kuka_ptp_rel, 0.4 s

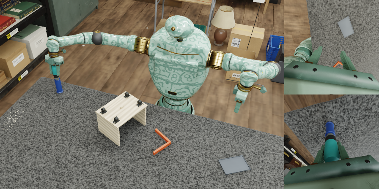R joints 134 95 -111 54 -121 104 107, 357 -762 926, 24 0 -97, 0 100 0, 37. L joints 142 71 -103 104 164 -142 -10, 439 399 1082, 0 -1 -100, 99 -17 0, 60. Torso joints 229. Base. Camera 1602 268 2087, -71 -24 -66, -33 94 2

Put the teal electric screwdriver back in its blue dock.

R: PTP_REL {A1 0.03, A2 0.30, A3 -0.07, A4 0.56, A5 0.24, A6 -0.47, A7 0.37}
R: GRIP(61.6)
